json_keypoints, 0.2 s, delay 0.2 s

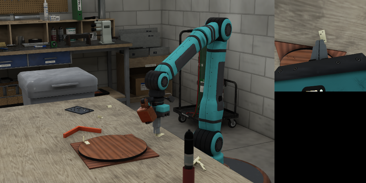R 456 195 63, 2 3 -100, -42 91 2, 0. Camera 1220 1724 644, -39 -89 -23, -91 41 -2
{"arm": {"points": [453.3, 190.8, 183.1, 460.5, 185.7, 63.0, 452.1, 204.2, 63.5]}}

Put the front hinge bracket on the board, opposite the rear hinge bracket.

{"arm": {"points": [469.0, 177.1, 184.9, 472.9, 167.8, 64.9, 471.0, 187.7, 65.0]}}
